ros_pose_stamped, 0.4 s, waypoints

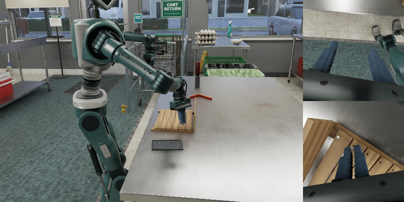R 433 -178 55, 8 -19 -98, -92 -40 0, 6. L 373 336 230, 0 0 -100, -50 -86 1, 56. Base. Camera -9 -1483 631, 19 93 -32, 98 -21 -2
right_pose: {position: {x: 0.4329, y: -0.1775, z: 0.0551}, orientation: {x: 0.831, y: -0.547, z: 0.086, w: 0.056}}
right_gripper: {position: 0.0059}
left_pose: {position: {x: 0.3734, y: 0.3357, z: 0.2297}, orientation: {x: 0.966, y: -0.260, z: -0.002, w: 0.002}}
left_gripper: {position: 0.0561}
base: {forward: 0.0000, left: 0.0000, turn_left: 0.000}

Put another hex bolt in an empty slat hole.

right_pose: {position: {x: 0.4325, y: -0.1770, z: 0.0526}, orientation: {x: 0.830, y: -0.548, z: 0.081, w: 0.061}}
right_gripper: {position: 0.0000}
left_pose: {position: {x: 0.3734, y: 0.3358, z: 0.2299}, orientation: {x: 0.966, y: -0.260, z: -0.002, w: 0.003}}
base: {forward: 0.0001, left: 0.0000, turn_left: 0.000}
